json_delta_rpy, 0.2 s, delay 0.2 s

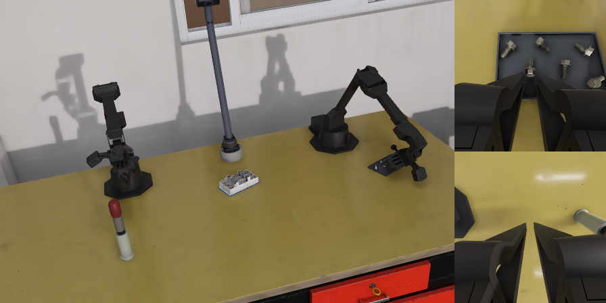R 353 -454 189, 0 0 -100, 100 4 0, 9. L 367 574 19, -61 -18 -77, -29 96 0, 10. Camera 1875 -343 1095, -86 15 -49, 23 97 -10

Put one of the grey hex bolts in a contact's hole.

{"left": {"position": {"x": 0.2, "y": 0.1, "z": 9.9}, "grip": 0.00}}
